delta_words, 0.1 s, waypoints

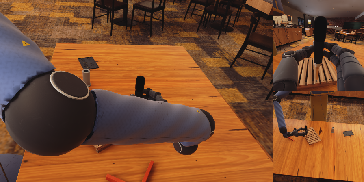R 58 515 677, -55 1 83, 83 0 55, 21, tips 0 -22 175, 15 22 177, -15 22 177. Base. Camera 708, 6 58 81, 100 -10 0

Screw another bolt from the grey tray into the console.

R down 3 tipaway 1 close 15t500519492i500485494m500485495 B500500500
